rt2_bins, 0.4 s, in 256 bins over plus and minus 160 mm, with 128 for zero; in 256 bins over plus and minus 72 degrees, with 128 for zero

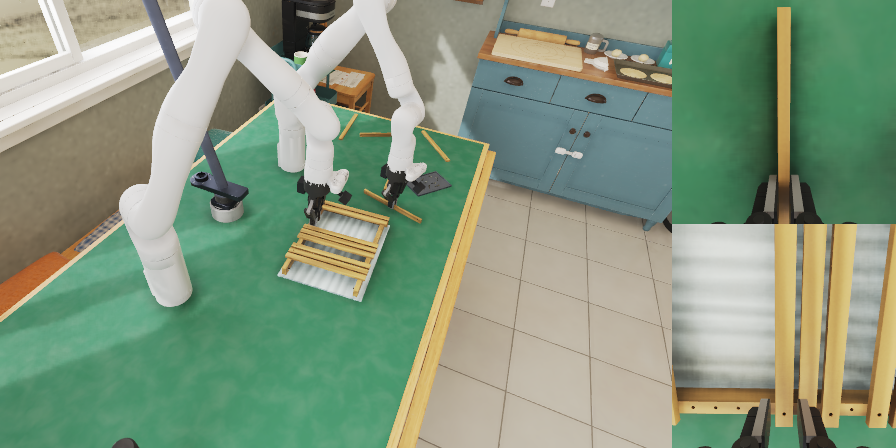R 302 15 95, -4 0 -100, 8 -100 -1, 19. L 467 267 29, 0 1 -100, -28 -96 -1, 7. Camera 678 -801 889, -26 69 -67, 91 40 5

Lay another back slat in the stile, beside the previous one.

0 143 121 142 136 125 156 197 128 128 128 128 128 128 233
